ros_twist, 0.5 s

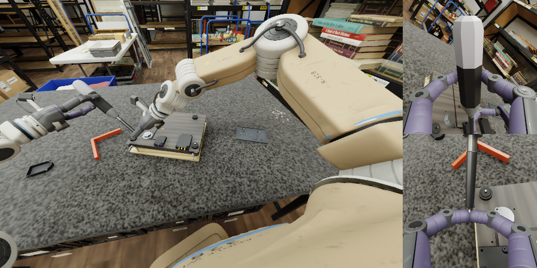R 534 0 887, 38 59 -71, 72 -67 -17, 0, tips 0 -7 130, 0 6 130. L 624 77 1006, 52 -85 -5, -56 -39 73, 25, tips 0 21 145, 0 -21 146. Base. Head -29 46. Camera 107 -39 1252, 61 -34 -72, -49 -87 0

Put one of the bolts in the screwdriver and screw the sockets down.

right_twist: {linear: {x: -0.001, y: -0.001, z: -0.001}, angular: {x: 0.00, y: 0.00, z: 0.00}}
right_gripper: {position: 0.005}
right_thumb: {thumb_x: 0.000, thumb_y: -0.007, thumb_z: 0.001}
right_index: {index_x: 0.000, index_y: 0.010, index_z: 0.001}
left_twist: {linear: {x: 0.000, y: 0.000, z: 0.000}, angular: {x: 0.00, y: 0.00, z: 0.00}}
left_gripper: {position: 0.011}
left_thumb: {thumb_x: 0.000, thumb_y: 0.000, thumb_z: 0.000}
left_index: {index_x: 0.000, index_y: 0.000, index_z: 0.000}
cmd_vel: {linear: {x: 0.000, y: 0.000}, angular: {z: 0.000}}
head: {pan: 0.00, tilt: 0.00}
